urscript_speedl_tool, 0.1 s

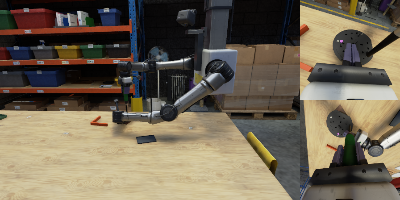R -180 343 1271, -3 100 -1, 56 1 -83, 30. L -225 520 1273, -6 33 94, 100 1 6, 1. Base. Camera 583, -1 31 95, 100 3 0

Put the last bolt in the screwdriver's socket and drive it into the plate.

speedl(in_tool([0.001, 0.000, 0.018, 0.00, 0.00, 0.00]), a=5) # right
rq_move(254) # right
speedl(in_tool([0.000, 0.000, 0.000, 0.00, 0.00, 0.00]), a=5) # left
rq_move(240) # left
set_base([0.000, 0.000, 0.00])
